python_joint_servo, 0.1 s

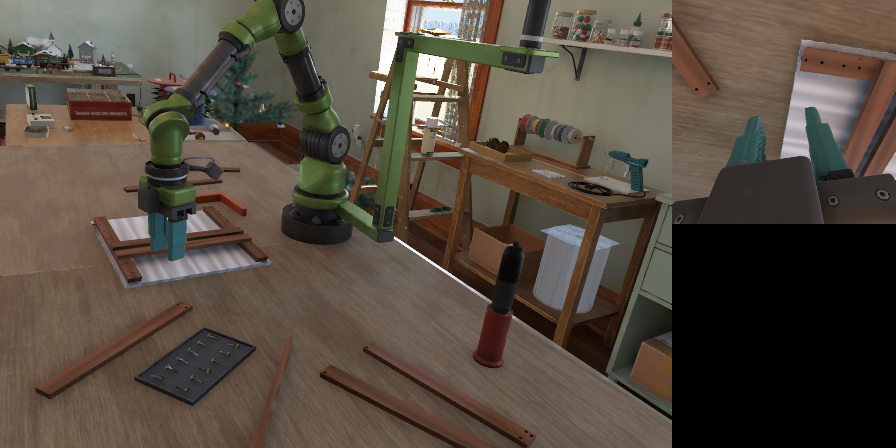R joints -21 28 3 104 -17 56 -13, 384 162 72, 0 -1 -100, 38 -92 1, 40. Camera 584 1042 476, -49 -80 -36, -87 48 11
arm.servo_j([-0.369, 0.488, 0.044, 1.818, -0.304, 0.983, -0.219])
arm.gripper.move(0.040)

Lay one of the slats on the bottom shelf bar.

arm.servo_j([-0.438, 0.566, 0.080, 1.680, -0.348, 1.056, -0.243])
